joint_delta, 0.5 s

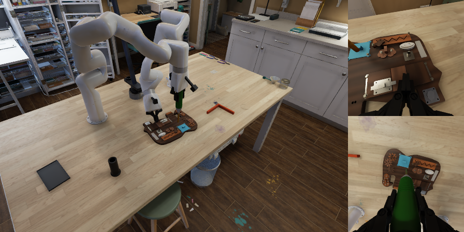R joints 13 8 29 107 -4 65 35, 453 0 234, 1 1 -100, 14 -99 -1, 37. L joints 51 19 14 137 -113 40 148, 343 -79 46, 73 -26 -63, -33 -94 1, 0. Camera 1099 -631 826, -57 53 -63, 66 75 2

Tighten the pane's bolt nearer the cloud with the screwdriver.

R494498496507499495491463 L499512499497491498507501
